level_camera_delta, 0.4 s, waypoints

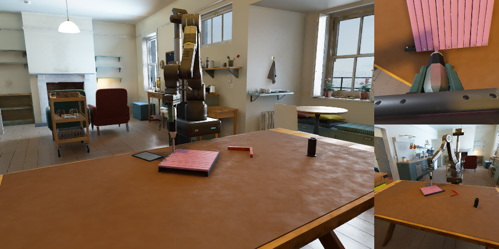R -74 208 1250, 0 100 0, -29 0 -96, 33. Base. Camera 415, 0 19 98, 100 1 0

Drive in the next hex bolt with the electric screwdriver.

R501503500500500500468 B500500500
